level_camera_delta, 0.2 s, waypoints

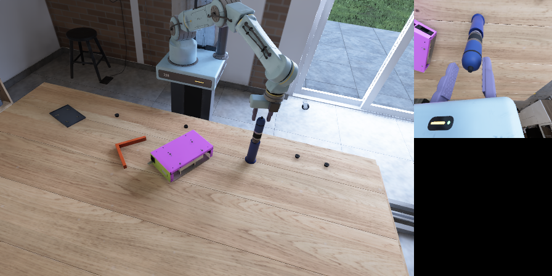R 266 594 753, 0 100 -1, 100 0 -1, 44. Base. Camera 825, 5 69 73, 100 -7 0

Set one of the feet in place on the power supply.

R500481500500500500499
